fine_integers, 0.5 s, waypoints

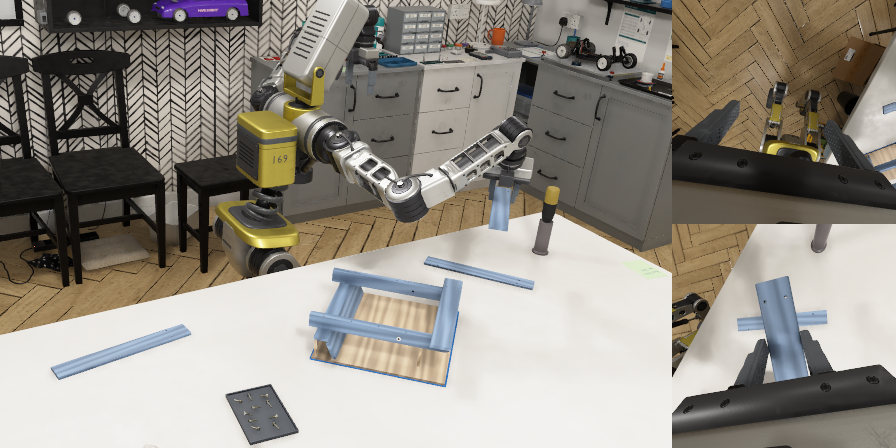R 332 -514 256, 29 29 -91, 71 -71 0, 43. L 314 134 369, 0 0 -100, 1 -100 0, 110. Base. Camera -942 -1722 944, 49 76 -42, 85 -52 7
33230,-51394,25622,-26976,-11197,-5827,4310,31436,13436,36950,31399,146,-10,11000,0,0,0

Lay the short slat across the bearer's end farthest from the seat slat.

33271,-51363,25660,-26949,-11312,-5746,3325,31456,13370,37019,31376,195,21,11000,-15588,0,-8
